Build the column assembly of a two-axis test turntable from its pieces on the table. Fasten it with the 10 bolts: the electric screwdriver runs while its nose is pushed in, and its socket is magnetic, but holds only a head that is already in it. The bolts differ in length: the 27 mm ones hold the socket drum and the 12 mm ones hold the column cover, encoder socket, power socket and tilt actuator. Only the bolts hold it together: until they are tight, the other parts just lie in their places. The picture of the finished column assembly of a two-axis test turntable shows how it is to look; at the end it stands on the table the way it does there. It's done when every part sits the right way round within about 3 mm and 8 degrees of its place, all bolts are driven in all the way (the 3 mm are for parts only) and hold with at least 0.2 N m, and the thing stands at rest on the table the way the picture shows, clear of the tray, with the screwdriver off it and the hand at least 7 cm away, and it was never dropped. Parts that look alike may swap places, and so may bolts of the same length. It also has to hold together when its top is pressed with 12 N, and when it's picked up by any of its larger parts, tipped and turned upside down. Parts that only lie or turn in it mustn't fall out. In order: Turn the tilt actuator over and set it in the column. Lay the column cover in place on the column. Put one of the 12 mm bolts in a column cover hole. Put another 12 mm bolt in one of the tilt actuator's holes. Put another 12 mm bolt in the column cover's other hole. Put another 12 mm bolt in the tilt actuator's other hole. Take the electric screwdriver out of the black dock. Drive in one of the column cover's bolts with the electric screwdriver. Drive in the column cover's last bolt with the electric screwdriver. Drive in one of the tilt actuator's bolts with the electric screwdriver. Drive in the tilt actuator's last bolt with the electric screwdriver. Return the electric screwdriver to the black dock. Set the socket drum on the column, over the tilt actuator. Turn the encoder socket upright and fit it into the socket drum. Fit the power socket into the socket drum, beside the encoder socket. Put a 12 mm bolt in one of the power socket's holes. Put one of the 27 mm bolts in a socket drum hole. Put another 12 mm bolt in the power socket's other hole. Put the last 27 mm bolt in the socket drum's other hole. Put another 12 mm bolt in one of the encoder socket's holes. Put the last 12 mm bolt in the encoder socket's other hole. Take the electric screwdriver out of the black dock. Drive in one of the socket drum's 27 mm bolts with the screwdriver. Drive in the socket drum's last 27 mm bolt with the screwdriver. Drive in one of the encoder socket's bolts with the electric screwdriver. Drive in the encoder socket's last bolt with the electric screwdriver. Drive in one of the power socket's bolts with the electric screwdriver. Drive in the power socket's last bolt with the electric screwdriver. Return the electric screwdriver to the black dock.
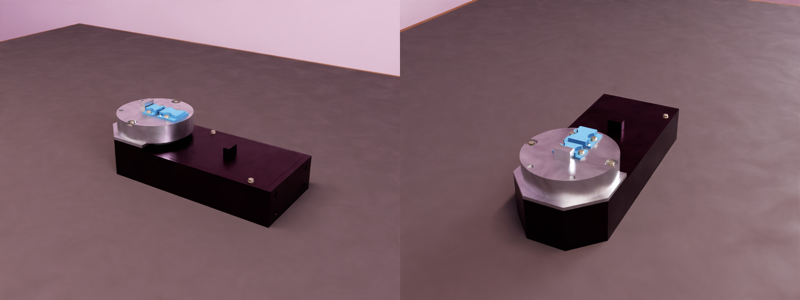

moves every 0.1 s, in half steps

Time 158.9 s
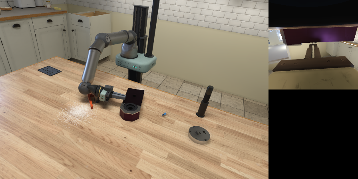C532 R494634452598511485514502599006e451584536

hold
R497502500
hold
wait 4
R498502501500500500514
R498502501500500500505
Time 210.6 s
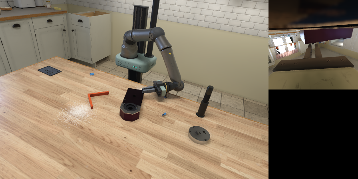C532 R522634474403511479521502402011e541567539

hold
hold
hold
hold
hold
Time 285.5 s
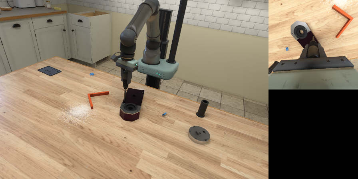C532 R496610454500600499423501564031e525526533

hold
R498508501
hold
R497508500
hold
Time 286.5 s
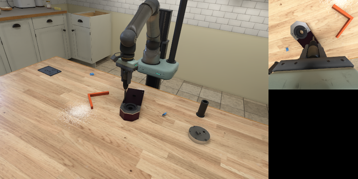C532 R496610454500600499423501564031e525526533

hold
hold
hold
hold
hold
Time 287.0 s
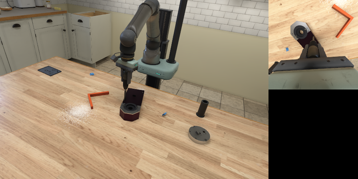C532 R496610454500600499423501564031e525526533

hold
hold
hold
hold
hold
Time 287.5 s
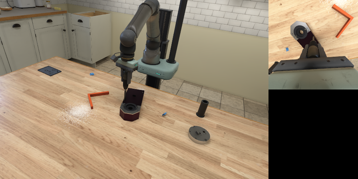C532 R496610454500600499423501564031e525526533

R498506501
R498500501
R498492501
R497484500
R496474498
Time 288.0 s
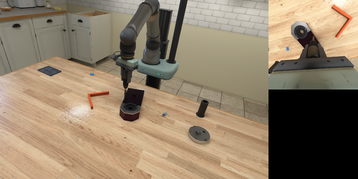C532 R496608454500600499423501564031e525526534

R495468494
R500474480
R501480464
R498486450
R494494440
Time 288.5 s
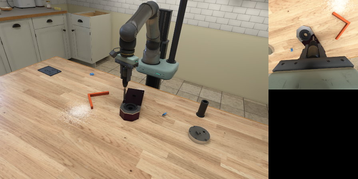C532 R495602446500600499423500564031e524531529

R492500444
R494504458
R497506475
R499504488
hold
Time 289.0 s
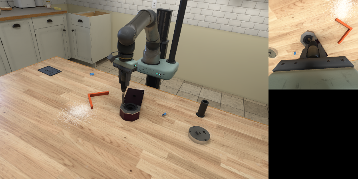C532 R494603436500600499423500564031e522541520

R502500499
hold
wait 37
R501500502
R502502503
R504504505
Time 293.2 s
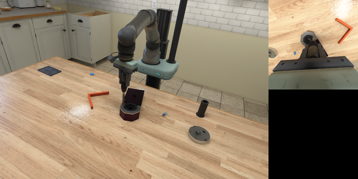C532 R494604436500600499423500564031e522541520

R505504506
R505504506
R505504506
R504506505
R501506502
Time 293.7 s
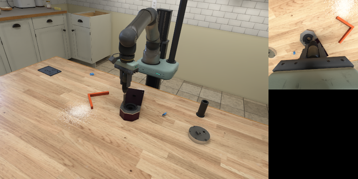C532 R495606438500600499423500564031e523538522

R500508500
R500506500
R500510500
R500512500
R501512502
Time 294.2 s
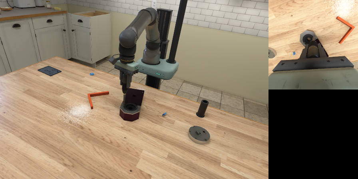C532 R495606438500600499423501564031e523539522

R501514502
R501514502
hold
R500512500
R502514499
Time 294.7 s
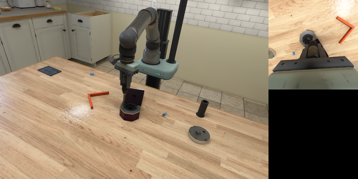C532 R495607438499600498423500564031e523538522

hold
hold
hold
hold
hold
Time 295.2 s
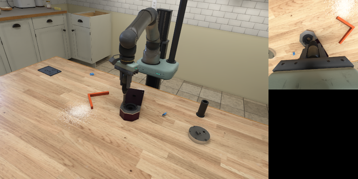C532 R495607438499600499423500564031e523539522

hold
R503510500
R501504502
R501500502
R500498500
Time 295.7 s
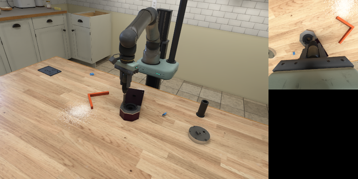C532 R495606438499600499423500564031e523538522

R500498497
R499498496
R499498496
R503498498
R506498501
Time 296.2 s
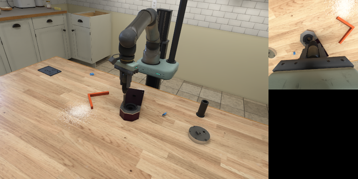C532 R496606437500600499423500564031e523539521

R504498505
R500498507
R499500506
R497500502
R494500499
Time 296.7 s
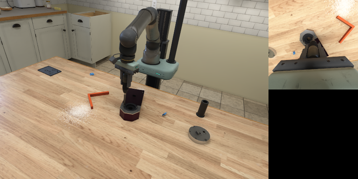C532 R496606439500600499423500564031e523538522

R495500496
R499500496
R502500496
R503500498
R503500500
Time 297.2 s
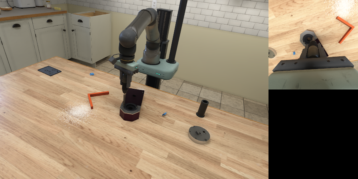C532 R495606438500600499423500564031e523539521

R504502502
hold
R500502503
hold
R496500501
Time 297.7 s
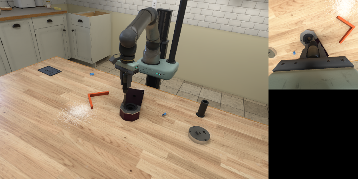C532 R496606438500600499423501564031e523538522

R497502500
hold
R500504500
R500506500
R501508502
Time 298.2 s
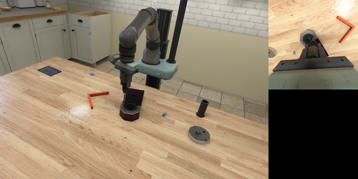C532 R496606438500600499423501564031e523538522

R500510500
R498512501
R498514501
R498512501
R497512500
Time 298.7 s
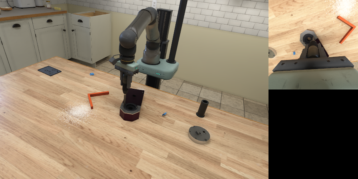C532 R496607438500600498423501564031e523538522

hold
hold
R500512500
hold
hold
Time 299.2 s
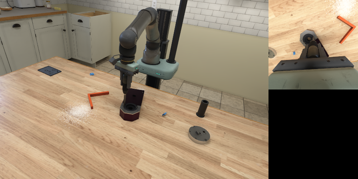C532 R496607438500600498423501564031e523538522

hold
hold
hold
hold
hold
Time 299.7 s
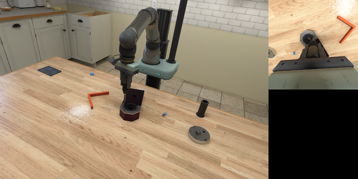C532 R496607438500600498423501564031e523538522

R498508501
R500504500
R499498498
R499494498
R497488500
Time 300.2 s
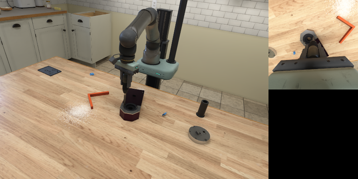C532 R496606438500600499423501564031e523539522

R496478498
R496478495
R497490492
R494498492
R494500492
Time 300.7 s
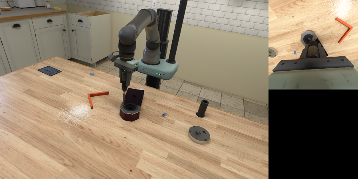C532 R495603437500600499423500564031e523540521

R495502496
hold
hold
hold
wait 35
R504500502
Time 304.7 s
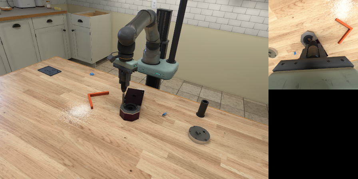C532 R494603436500600499423500564031e522541520

R505502504
R506504505
R506506505
R509504506
R508504504
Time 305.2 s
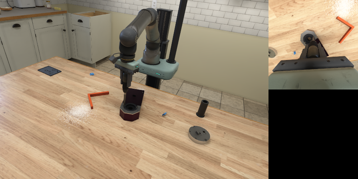C532 R496605438500600499423500564031e523539521

R505506504
R502506503
R500504503
hold
R498500501
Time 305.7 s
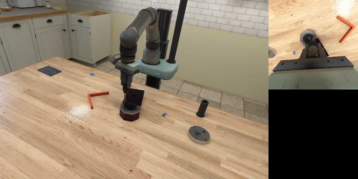C532 R496606438500600499423500564031e524538522

R497500502
hold
R496498501
hold
R498498501500500503500
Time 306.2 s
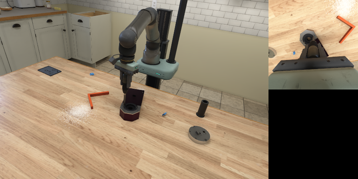C532 R496607438500600499423501564031e523538522

hold
R500500500
R499504498
R499506498
R499506498
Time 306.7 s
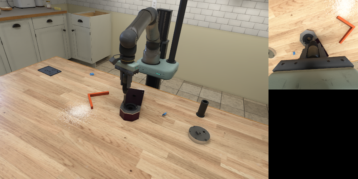C532 R496607438500600499423501564031e523538522

R499510498
R499510498
R500510500
R500510500
R499510498
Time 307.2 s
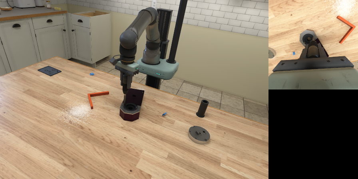C532 R496607438500600499423501564031e523538522

R499512498
hold
hold
hold
hold
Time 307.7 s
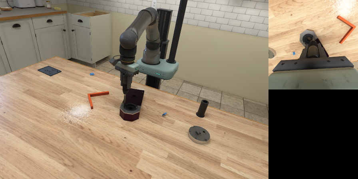C532 R496608438500600499423501564031e523538522

hold
hold
hold
R497510500
hold
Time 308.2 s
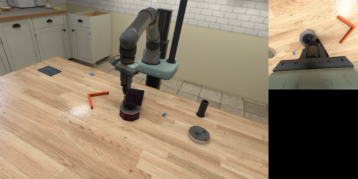C532 R496608438500600499423501564031e523538522

hold
hold
hold
hold
R499510498
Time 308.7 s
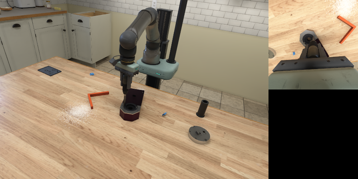C532 R496608438500600499423501564031e523538522

hold
hold
R497510500
hold
hold
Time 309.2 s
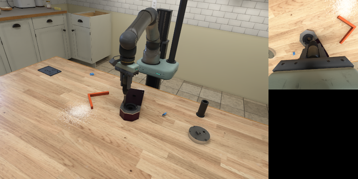C532 R496608438500600499423501564031e523539522

hold
hold
hold
hold
R498510501
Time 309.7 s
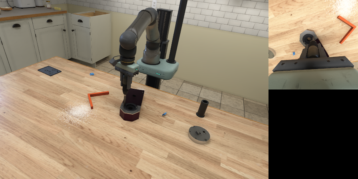C532 R496608438500600499423501564031e523539522

hold
hold
R499510498
hold
hold
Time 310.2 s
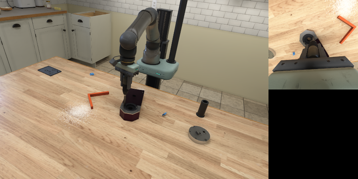C532 R496608438500600499423500564031e523538522

R497510500
hold
hold
hold
hold
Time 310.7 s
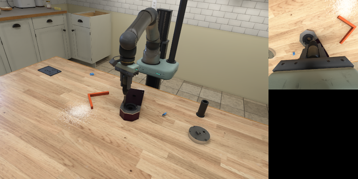C532 R496609438500600499423501564031e523539522

hold
hold
hold
hold
hold
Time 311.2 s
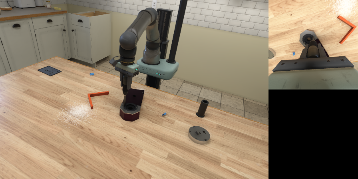C532 R496609438500600499423501564031e523539522

R497510500
R498510501
hold
R498510501
hold
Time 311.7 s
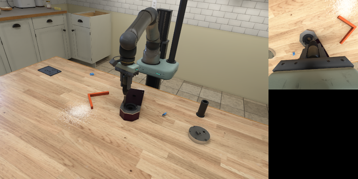C532 R496609438500600498423501564031e523538522

hold
R497510500
hold
hold
hold
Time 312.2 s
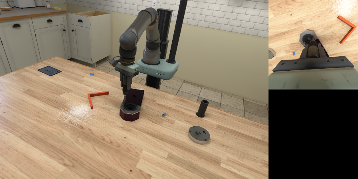C532 R496609438500600499423501564031e523538522

hold
hold
hold
hold
hold
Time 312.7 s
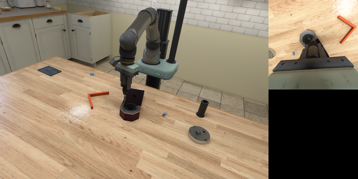C532 R496609438500600499423501564031e523538522

R498508501
R498506501
R498500501
R498492501
R498484501
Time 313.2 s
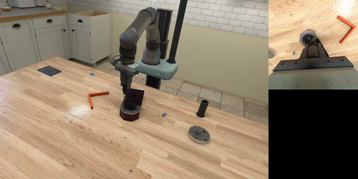C532 R496608438500600499423501564031e523538522

R497474500
R508470497
R521476492
R536482488
R549490482
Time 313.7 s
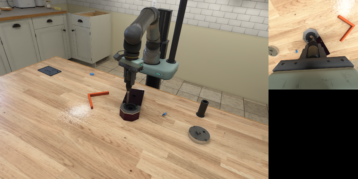C532 R502601436499600499423500564031e526538522

R550500481
R544506483
R531506488499500498500
R518504494
R507502500
